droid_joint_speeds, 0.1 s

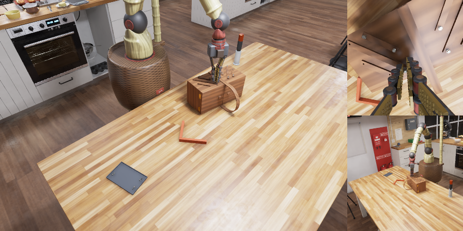R joints -20 4 35 105 -8 34 61, 496 142 945, 7 -6 -100, 57 82 -1, 6. Torso joints 225. Base. Camera 1090 -685 1587, -55 49 -67, 68 73 -2

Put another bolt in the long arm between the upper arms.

[0.00, 0.00, 0.01, 0.01, 0.00, -0.02, 0.00, 1.00, 0.000, 0.000, 0.000, 0.00]
